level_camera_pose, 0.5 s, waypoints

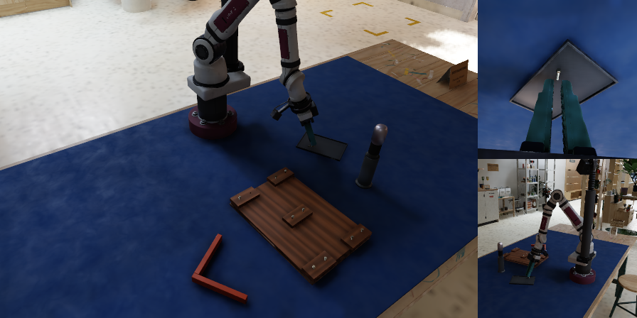R 244 708 925, 37 93 4, -11 0 99, 9. Camera 741, 0 65 76, 100 -1 0
R561677481537593504489500599009

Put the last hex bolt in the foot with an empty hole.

R559681481536593503491500600009
